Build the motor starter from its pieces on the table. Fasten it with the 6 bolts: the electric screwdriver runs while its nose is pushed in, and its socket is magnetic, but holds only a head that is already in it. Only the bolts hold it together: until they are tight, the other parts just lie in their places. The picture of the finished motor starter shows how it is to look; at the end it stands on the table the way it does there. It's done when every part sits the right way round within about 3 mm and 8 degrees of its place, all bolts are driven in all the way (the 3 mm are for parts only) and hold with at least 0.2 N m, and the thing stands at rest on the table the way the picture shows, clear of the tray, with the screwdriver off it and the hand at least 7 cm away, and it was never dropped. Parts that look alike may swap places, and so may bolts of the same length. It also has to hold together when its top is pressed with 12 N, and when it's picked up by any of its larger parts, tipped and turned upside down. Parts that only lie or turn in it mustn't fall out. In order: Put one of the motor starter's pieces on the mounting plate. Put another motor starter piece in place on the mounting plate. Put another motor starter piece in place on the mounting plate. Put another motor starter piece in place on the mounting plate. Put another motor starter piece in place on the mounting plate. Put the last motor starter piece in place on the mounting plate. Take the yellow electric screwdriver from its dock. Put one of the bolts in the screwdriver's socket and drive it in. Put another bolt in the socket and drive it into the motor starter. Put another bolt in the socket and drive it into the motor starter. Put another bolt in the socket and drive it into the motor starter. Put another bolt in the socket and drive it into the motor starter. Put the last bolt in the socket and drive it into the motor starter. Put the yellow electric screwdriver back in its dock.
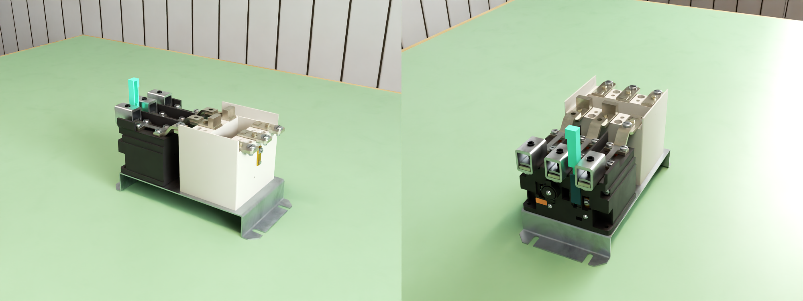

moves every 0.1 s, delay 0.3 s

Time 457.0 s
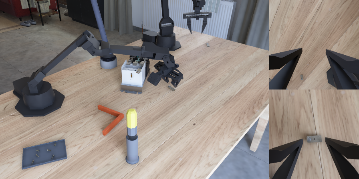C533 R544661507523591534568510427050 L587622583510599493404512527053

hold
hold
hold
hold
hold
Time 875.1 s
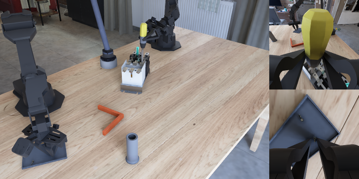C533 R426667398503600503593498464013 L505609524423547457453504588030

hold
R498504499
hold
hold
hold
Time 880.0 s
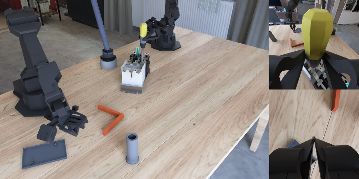C533 R448656415520596520592488463002 L505609524423547457453504588030

R558482545516498488500
R558483546516498488500
R558482547516498488500
R558481547516499489500
R558480548516499489500
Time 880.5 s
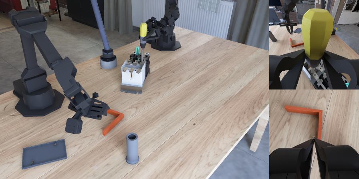C533 R471651434535584542590483460002 L505609524423547457453504588030

R557479548517499490500
R557479548517499490500
R557478548517500490500
R557479547517501491500
R556479546517501491500
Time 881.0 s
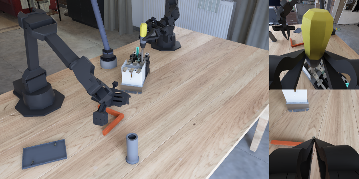C533 R492645452544567559588480457002 L505609524423547457453504588030

R556479545517502491500
R555479545517502491500
R555479545518503491500
R554479546518504492500
R553479545518504493500
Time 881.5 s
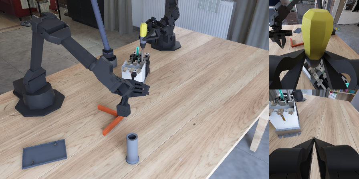C533 R510640468550549571586482452002 L505609524423547457453504588030

R551479544518504493500
R544478538516504494500
R535477531513503495500
R523468522509502494500
R513458514505501493500
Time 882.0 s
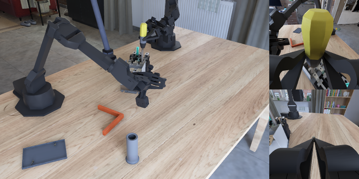C533 R531634487557525578582489444002 L505609524423547457453504588030

R507459508502501493500
hold
R502471502500501494500
R502479500500501496500
R501482500
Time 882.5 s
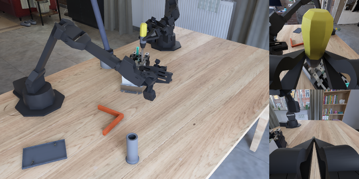C533 R536629493559518579581492442002 L505609524423547457453504588030

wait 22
L502505502
L502487503498500500500
L502467503495499501500
L505463497496498501500
L507467489498495501500
L515462478498491501500
